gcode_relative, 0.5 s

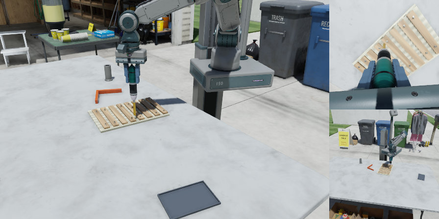R 292 -488 188, 0 0 -100, -36 -93 0, 30. Base. Camera 1304 -560 556, -88 17 -44, 20 98 0

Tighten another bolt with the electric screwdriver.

G91 G1 X2.1 Y-7.6 Z-1.7 A0.0 B0.0 C0.0 S0.0
